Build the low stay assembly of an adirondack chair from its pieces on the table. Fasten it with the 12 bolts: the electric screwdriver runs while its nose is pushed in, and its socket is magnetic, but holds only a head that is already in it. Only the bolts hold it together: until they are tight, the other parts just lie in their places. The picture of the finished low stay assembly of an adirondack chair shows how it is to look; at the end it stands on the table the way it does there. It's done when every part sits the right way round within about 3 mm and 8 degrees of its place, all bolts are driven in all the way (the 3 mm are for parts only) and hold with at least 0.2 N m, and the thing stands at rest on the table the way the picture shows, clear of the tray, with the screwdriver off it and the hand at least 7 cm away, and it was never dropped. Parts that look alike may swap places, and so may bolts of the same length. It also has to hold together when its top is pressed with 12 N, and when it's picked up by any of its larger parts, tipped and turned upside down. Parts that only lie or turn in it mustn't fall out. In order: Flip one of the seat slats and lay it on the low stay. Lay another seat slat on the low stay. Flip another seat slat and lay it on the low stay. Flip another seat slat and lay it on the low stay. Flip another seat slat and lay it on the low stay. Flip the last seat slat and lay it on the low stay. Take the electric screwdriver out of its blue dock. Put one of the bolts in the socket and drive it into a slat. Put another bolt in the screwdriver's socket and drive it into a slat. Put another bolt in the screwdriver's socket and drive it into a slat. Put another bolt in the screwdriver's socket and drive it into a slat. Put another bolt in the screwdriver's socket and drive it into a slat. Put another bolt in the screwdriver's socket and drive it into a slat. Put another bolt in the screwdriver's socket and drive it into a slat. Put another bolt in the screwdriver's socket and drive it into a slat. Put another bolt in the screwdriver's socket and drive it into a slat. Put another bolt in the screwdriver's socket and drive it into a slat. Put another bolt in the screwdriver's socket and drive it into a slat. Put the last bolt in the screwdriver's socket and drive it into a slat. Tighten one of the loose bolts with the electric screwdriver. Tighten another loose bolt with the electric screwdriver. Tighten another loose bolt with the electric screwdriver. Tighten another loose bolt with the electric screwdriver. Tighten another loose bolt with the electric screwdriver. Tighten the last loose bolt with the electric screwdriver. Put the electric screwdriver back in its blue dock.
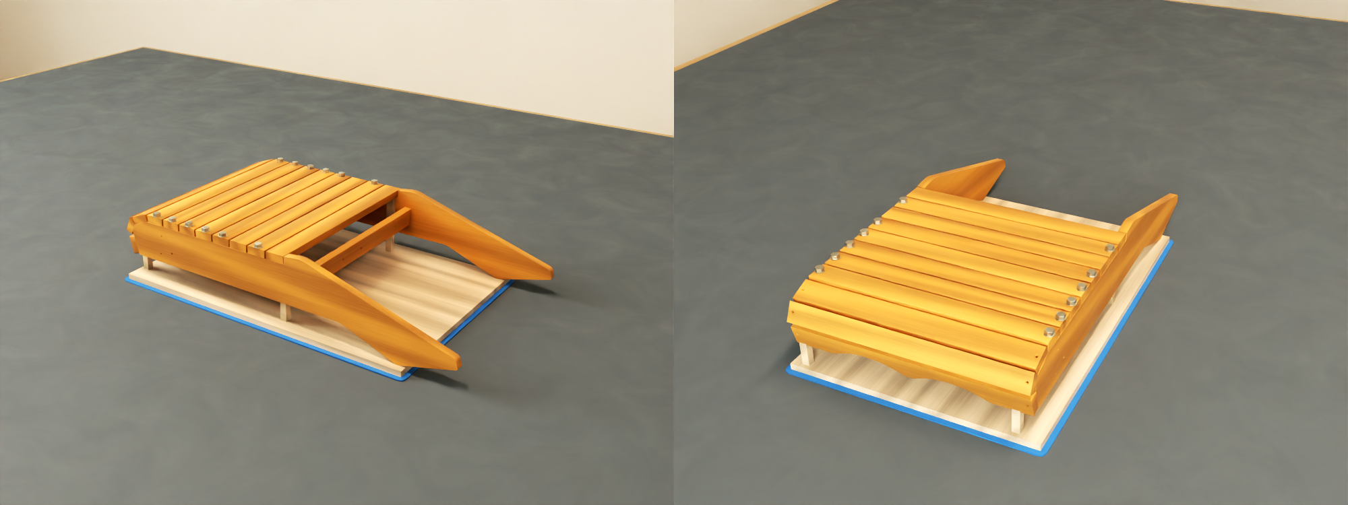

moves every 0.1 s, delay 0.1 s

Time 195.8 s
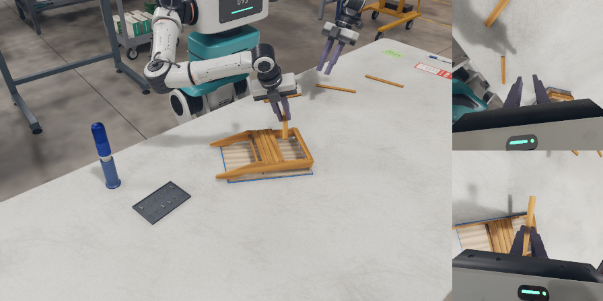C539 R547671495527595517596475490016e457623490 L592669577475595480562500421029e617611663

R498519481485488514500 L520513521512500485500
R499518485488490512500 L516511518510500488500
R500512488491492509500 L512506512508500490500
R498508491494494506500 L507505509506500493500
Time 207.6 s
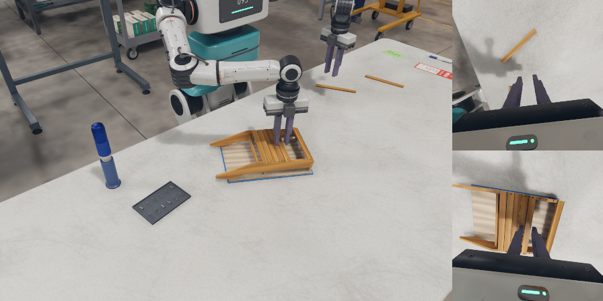C539 R544686486500600498599500516022e469622491 L603675588500600501560501420029e618612659

R500477501 L516520520500531500500
R500476501 L519523523500536500500
R500479500 L520523523500537500500
R499484500 L518522521500535500500
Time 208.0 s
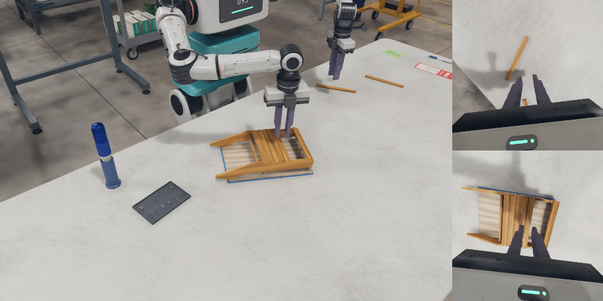C539 R544675486500600497599500516022e469616490 L611685597500600501514501401029e614611672

R500489500 L515519518500531500500
R501493500 L511515516500525500500
R501496500 L507510511500517499500
L505506507500511499500
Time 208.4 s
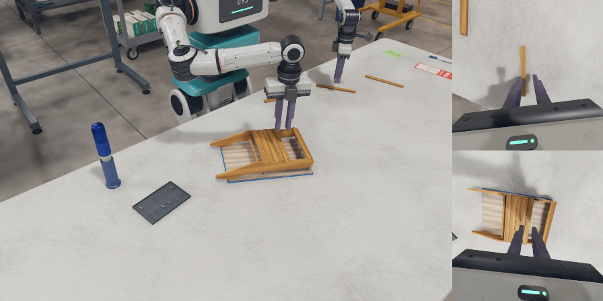C539 R544671486500600498599500516022e469615490 L617692604500600501474501403029e612610677

L502503503
L501501501500501500500
L500500500
hold
hold
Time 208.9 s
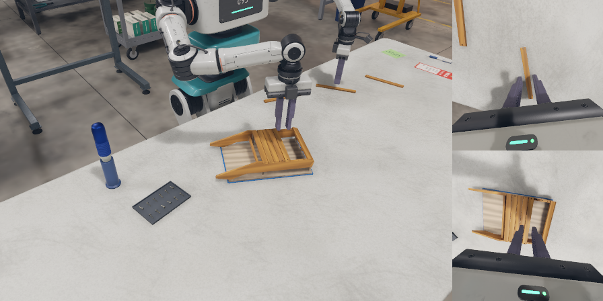C539 R544671486500600498599500516022e469615490 L618693606501600500465501406029e611610678

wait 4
L496502501
L489507504
L483511507
L482511508
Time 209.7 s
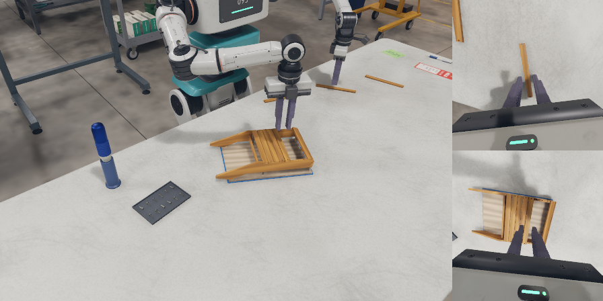C539 R544671486500600498599500516022e470615490 L614696608501600501465501406029e611610679

L485510506
L491511504500501500500
L495511502
L498509500
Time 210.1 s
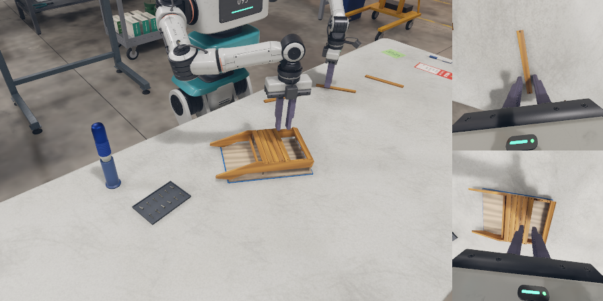C539 R544671486500600498599500516022e470615490 L609701610501600501464501407029e610610680

L499507500
hold
hold
hold
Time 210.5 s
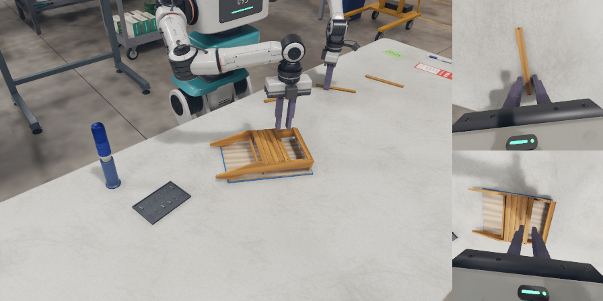C539 R544671486500600498599500516022e470615490 L609703610501600500464501407029e610611679

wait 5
L500500500500500500495
hold
hold
hold
L500500500500500500495
hold
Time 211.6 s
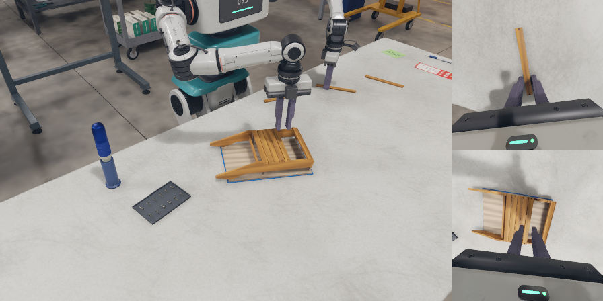C539 R544671486500600498599500516022e469615490 L609703610501600500464501407024e610611680

L500500500500500500495
hold
L500500500500500500495
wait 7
R500500502501501499500 L500497499
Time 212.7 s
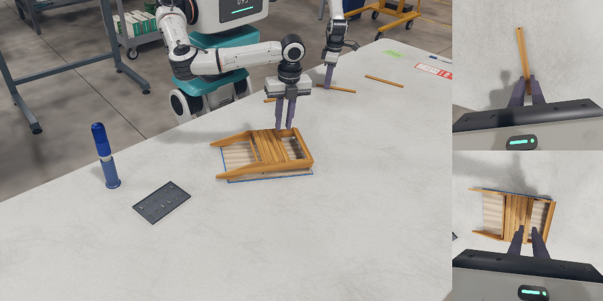C539 R544671486500600498599500516022e470615490 L609703610501600500464501407016e610611680

R501498506504504496500 L500486499500499501500
R503496511507508492504 L498476496498498502500
R504494516510511488500 L490471486495495507500
R504494519513512487500 L481471476492491512500
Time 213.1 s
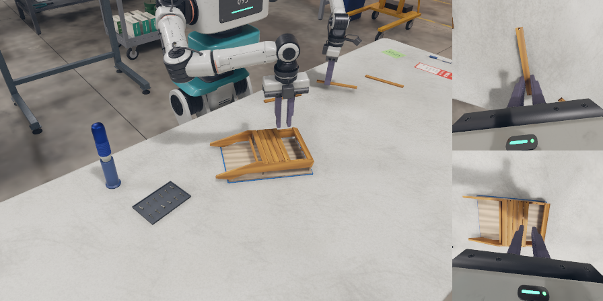C539 R546669491512599507599488505022e463617489 L607694607496600497468496405016e610609681

R504492519515513487500 L476474468490488516500
R504491519516513487500 L473476464490487518500
R503491519517512487500 L471475463490487519500
R503491519518512488500 L470474463490487520500
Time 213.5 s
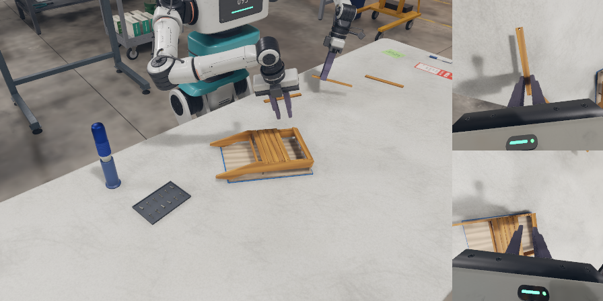C539 R547665499533591525594471481026e451624489 L595683591474594479490476403016e611609679

R505491519518512488500 L470475463491487521500
R505491518519511489500 L471475463492488522500e504501492
R504490518520510490500 L472473464492489522500
R503489518520509490500 L473472464493489522500
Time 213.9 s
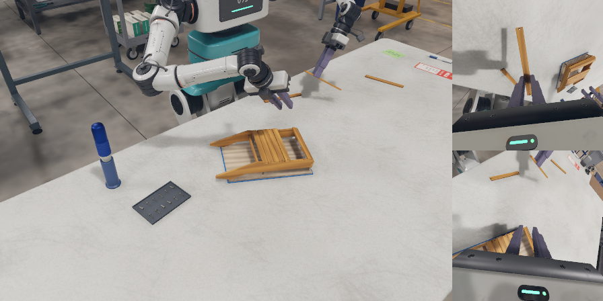C539 R549661508553574541583465456026e440629492 L582671575451578461518466408016e613610675

R503489519520509490500 L473473466494490523500
R504487519521508490500 L474472466495491524500
R503487519522507491500 L473472466495491524500e506509485
R502487518522506492500 L473472465495492524500
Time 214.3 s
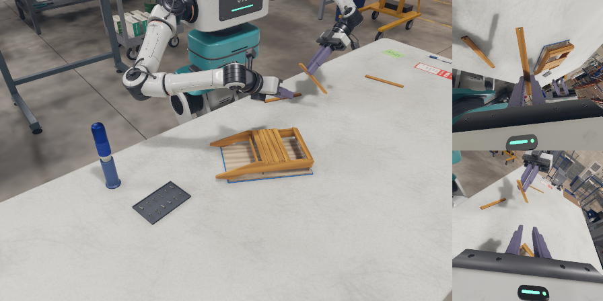C539 R550655516568550553571472436026e431637497 L569659559434554448543470415016e615614669

R501486518522505492500 L475471465496494525500
R502485518522504491505 L477472466497495525500
R502489517521503492500 L478474467497495524500
R501491514518503494500 L478475470497496523500
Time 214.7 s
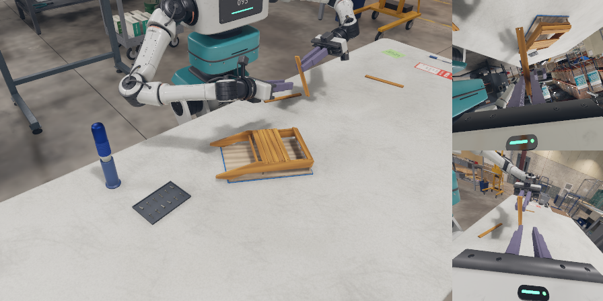C539 R551650524576523561564488424026e426646503 L558645544424524440558485420016e617622659

R501493511515502495500 L481478475497498520500
R500494508512500495497 L486483480498499515500
R500495505509500497500 L490488485499499510500
R499497504506500498500 L493492491499499507500
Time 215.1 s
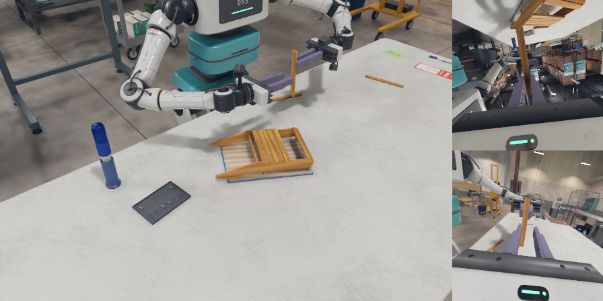C539 R551647528578506562562499422028e425651508 L552637534422504438562497422016e616631650

hold
R500500501
L500500500
hold
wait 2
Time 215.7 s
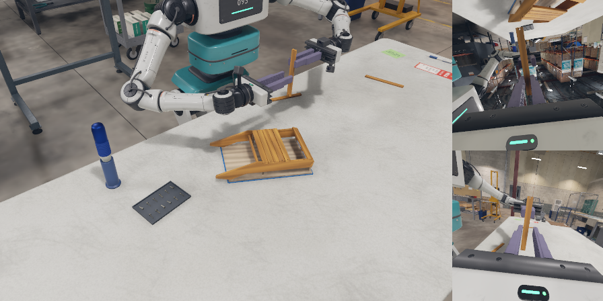C539 R551646528578504562562500422028e425652508 L551636533422501437563498422016e616632650

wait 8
R504500504
R508499508
R508499510
R507500510500500499500
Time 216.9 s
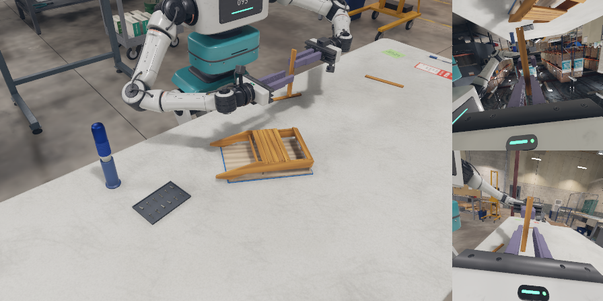C539 R553646531578504562562500422028e427653508 L551636533422501437563498422016e616632650

R504499506
hold
hold
hold
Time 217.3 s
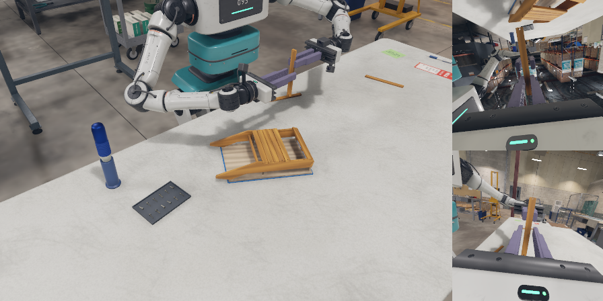C539 R555646533578503562562499422028e428654509 L551636533422501437563498422016e616632650

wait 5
R501501500
R501502500
hold
hold
hold
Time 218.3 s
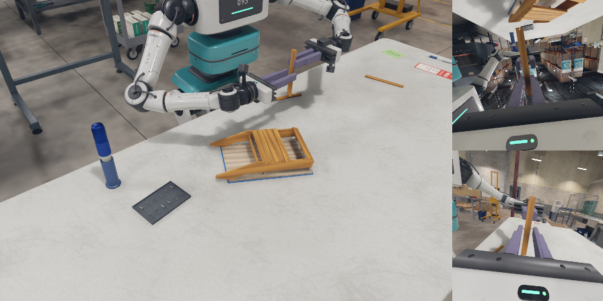C539 R555646533578503562562499422028e428654509 L551636533422501437563498422016e616632650

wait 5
R500500500500500500497
hold
hold
hold
R500500500500500500497
hold
R500500500500500500497
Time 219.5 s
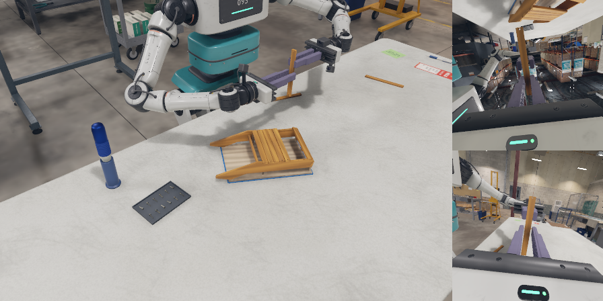C539 R555646533578503562562499422022e428654509 L551636533422501437563498422016e616632650

hold
R500500500500500500497
hold
R500500500500500500497
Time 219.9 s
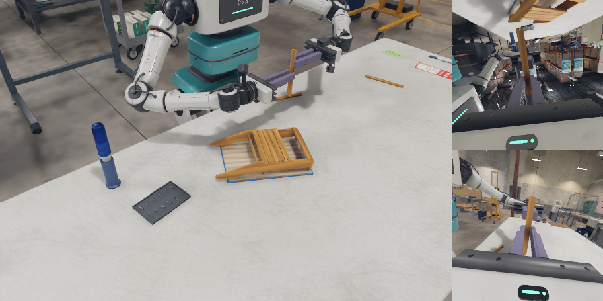C539 R555646533578503562562499422016e428654509 L551636533422501437563498422016e616632650

hold
R500500500500500500497
R500500500500500500497
R500500500500500500497
hold
R500500500500500500497
L500500500500500500514
L500500500500500500513
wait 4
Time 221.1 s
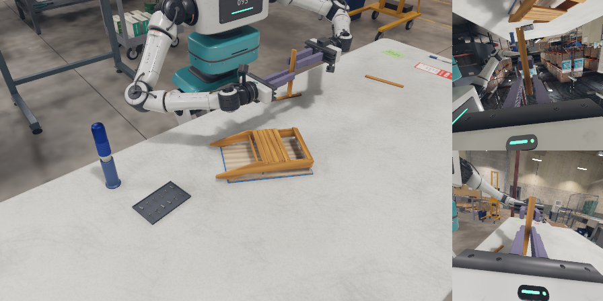C539 R555646533578503562562499422016e428654509 L551636533422501437563498422029e616632650

L501500501
L504501503
L507501506
L511500508
L512499508
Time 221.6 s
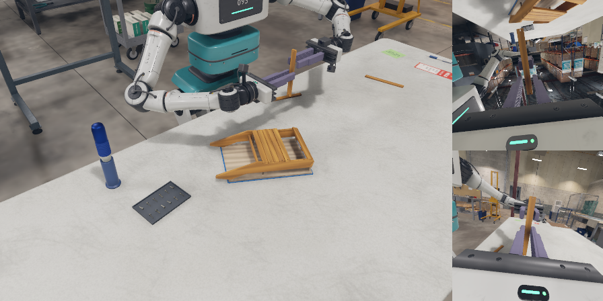C539 R555646533578503562562499422016e428654509 L553636535422501437563498422029e616631652

hold
L502500501
hold
hold
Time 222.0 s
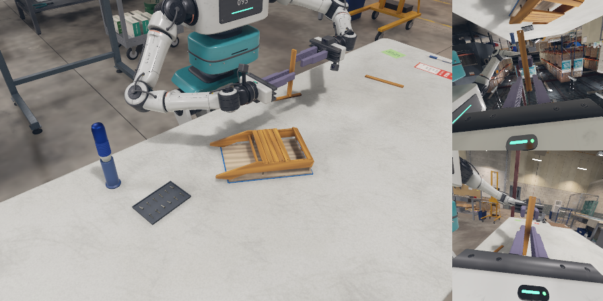C539 R555646533578503562562499422016e428654509 L556636537422501437563498422029e616631654

hold
R496500496499500500500 L503500504
R488501489498500501500e490490498 L510501510501500499500
R486505484493500503500 L512507515503500495500
R492512481485499505500 L507516518506501489500
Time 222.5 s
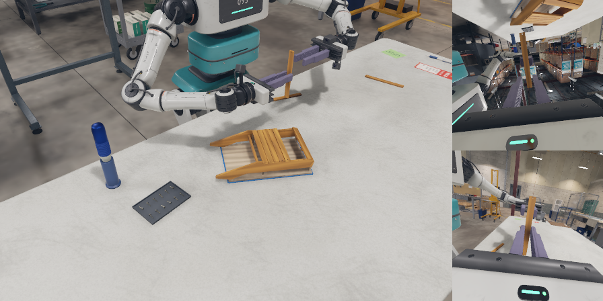C539 R551647528578508562562496422016e425650507 L559637541422505437563498422029e615628658

R498518480479498507500 L500525520508501484500
R502520480475497508500 L497531521510501480500
R503519480474496509500 L495533523511502478500
R502517480474495510500 L496532524512502478500
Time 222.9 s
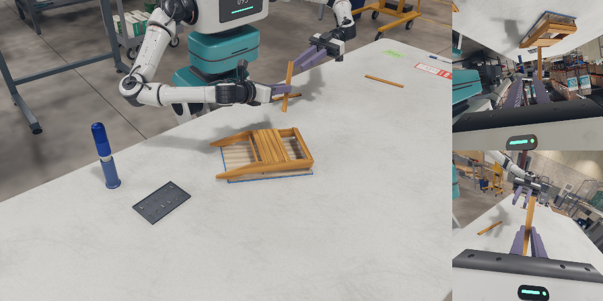C539 R551656520573538557567477430016e429642500 L558651550427535442560492420029e616619664

R501515480474493510500 L498532525512502478500
R501513480474492510500 L498531524512503478500
R501512479475491511500 L498532523513503479500
R500511477476490512500 L498532522513504479500
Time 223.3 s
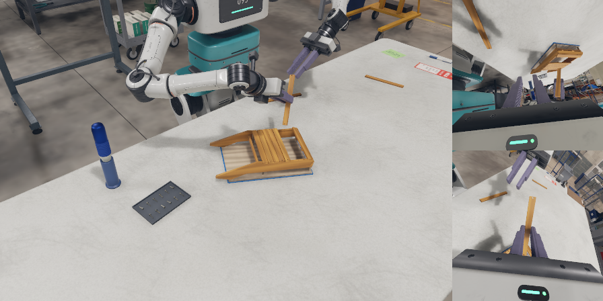C539 R551661512561565546578465448016e435635495 L557663560439563452554489417029e616614665

R500511477477489512500 L499532522513504479500e506495482
R500513478478488513500 L500530522513504479500
R499515478479487514500 L500529523513504479500
R499518479479487514500 L499528525513504479500
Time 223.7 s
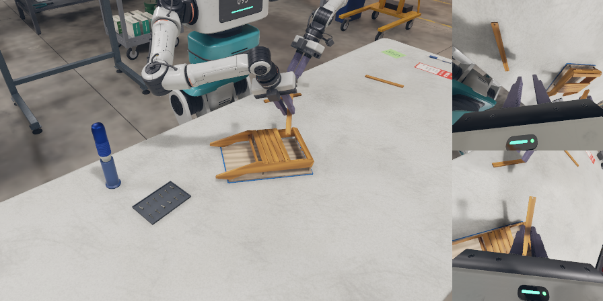C539 R551668500536589526593469479016e453625490 L557679571464589472545491411029e619613655

R498520479480486514500 L498527525513504480500
R498522480482486515500 L498526524513504481500
R498521481485487514500 L499523521512504484500
R499517483488489512500 L499518517510504487500
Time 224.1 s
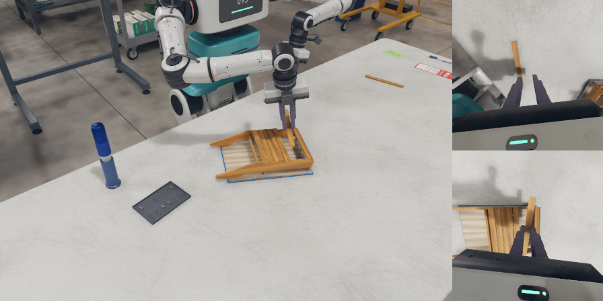C539 R551677491512599506599488506016e467620491 L557690582489599492537496407029e620617637

R499512486491492509500 L499512513508503490500e496503467
R499508491493495506500 L499508509506502493500
R500504495496497504500 L500504505503501496500
R500501498
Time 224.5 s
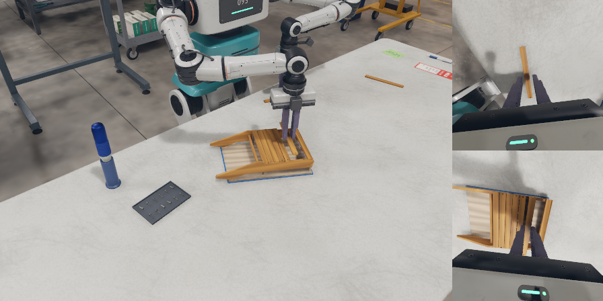C539 R550681487501600496599499515016e474619492 L557694586501600501534500406029e619618627

hold
L499500500
hold
hold
hold
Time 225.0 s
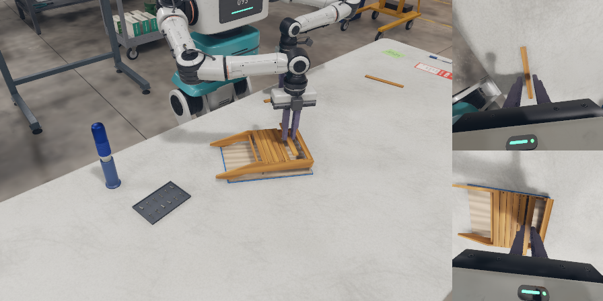C539 R550681487501600496599499515016e474619492 L557694586501600501534501406029e619618627

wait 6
R500501500
R499505501
R497511502
R497511502
R498507500
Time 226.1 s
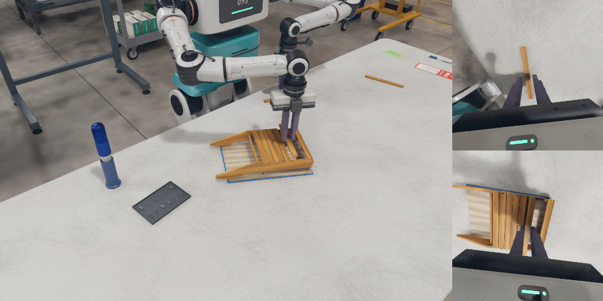C539 R549684487501600496599500515016e473621492 L557694586501600501534501406029e619618627

R500504499
R500503500
R500502501
hold
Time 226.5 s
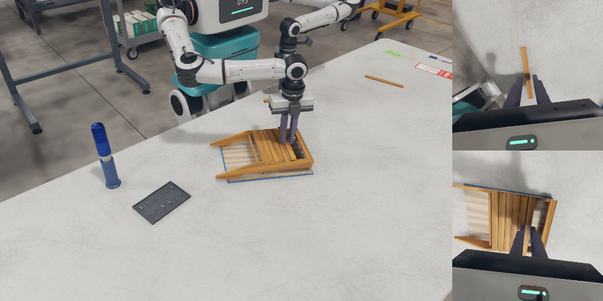C539 R549686487501600496599499515016e473621492 L557694586501600501534501406029e619618627

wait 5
R500500500500500500506
hold
hold
hold
hold
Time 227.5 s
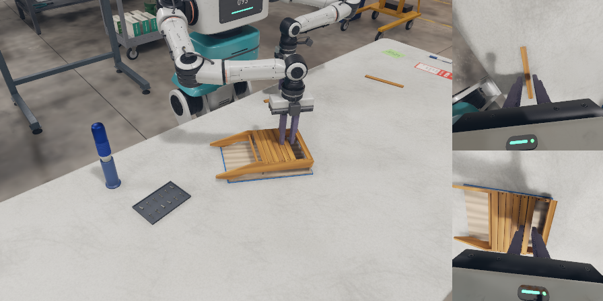C539 R549686487501600496599499515022e473621492 L557694586501600501534501406029e619618627

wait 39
L497502499
L490505496
L483508493
L482510492
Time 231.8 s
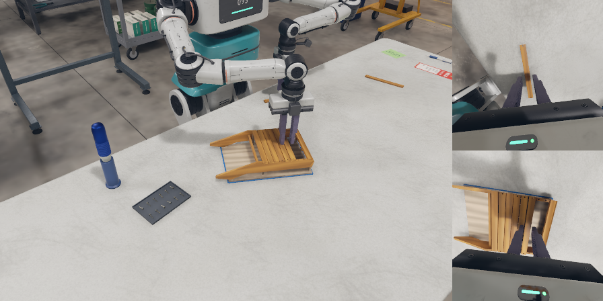C539 R549686487501600496599500515022e473621492 L554695585501600501534501406029e617620621

L485510493
L490510496
L495510499
L498510501
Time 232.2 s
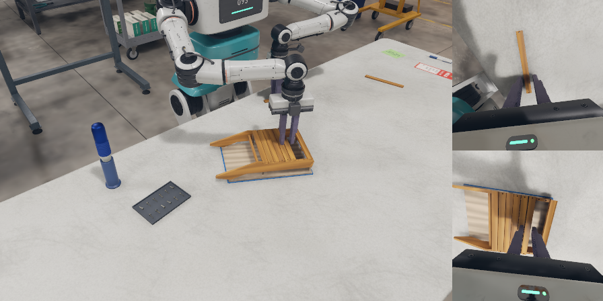C539 R549686487501600496599500515022e473621492 L548700583501600501534501406029e614625616

L500508500500501500500
L500504500
hold
L500500500
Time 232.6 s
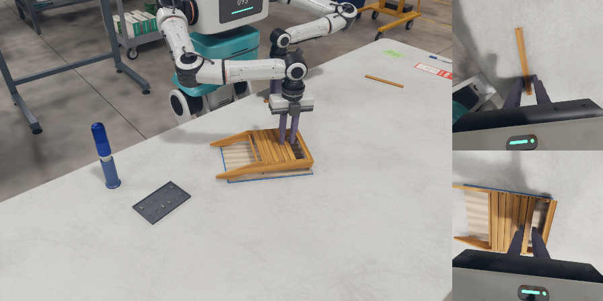C539 R549686487501600496599499515022e473621492 L548703583501600501533501406029e614626616

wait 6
L500500500500500500495
hold
hold
L500500500500500500495
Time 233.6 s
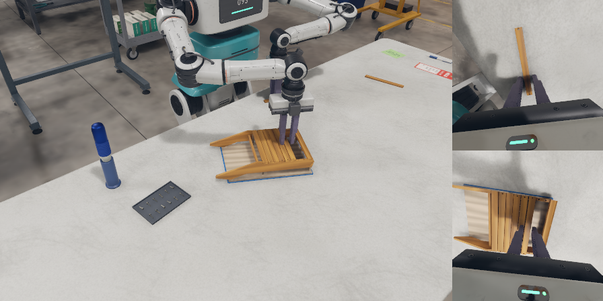C539 R549686487501600496599499515022e473621492 L548703583501600501533501406024e614626616

hold
L500500500500500500495
hold
L500500500500500500495
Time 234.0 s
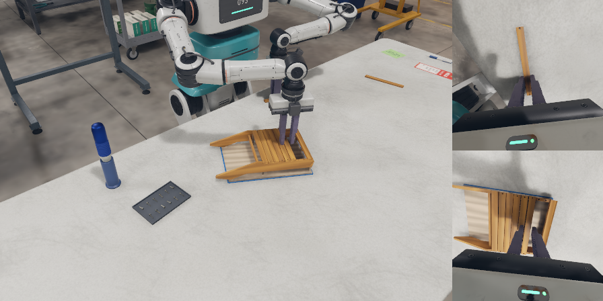C539 R549686487501600496599499515022e473621492 L548703583501600501533501406016e614626616

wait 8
R500492501501500500500 L500492500
R500482502502501499504 L500481499499499501500
R501478508505505494500 L500472493496498505500
R502480515510510489500 L499470486493498510500
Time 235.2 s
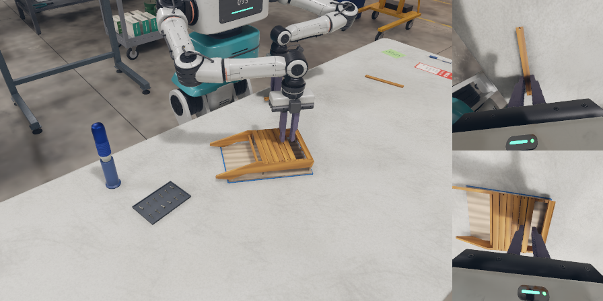C539 R549681488503600499599497514022e470620491 L548697582499600500534500406016e616622618

R503483518514514485500 L499471480490497515500
R504484519517515484500 L499473476488496518500
R503484521519515485500 L500473474486495520500
R502485522520514486500 L501472473486495521500e504493549
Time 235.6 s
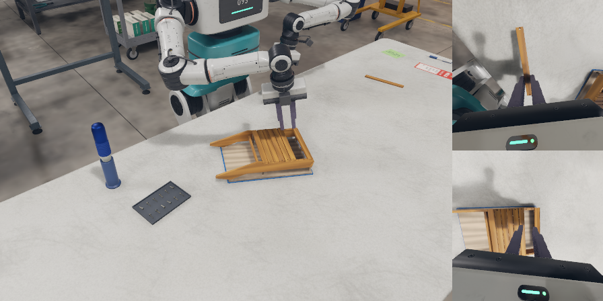C539 R550674495523596514597478494026e460623490 L547686574480597486538494408016e619619631

R501485522521514486500 L503471473486495521500
R501484522522513486500 L504469472486495521500
R501483523522512488500 L503469472487496521500
R502483523523511489500 L502469471487496521500
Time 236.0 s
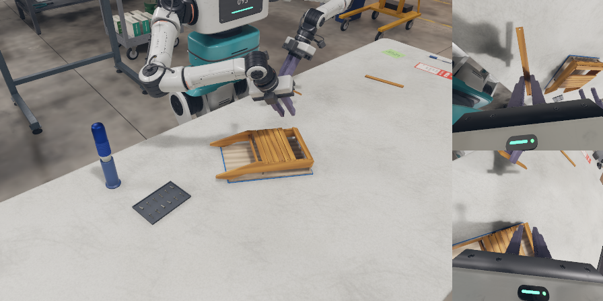C539 R551667505547581535586465464026e445630491 L548673562454581464548489413016e620617650

R502484522524510489500 L502469472488497521500
R500484521525509489504 L503467472488497522500
R500484520526508489500 L503468473488497522500
R500484519526506490500 L503470476488497522500
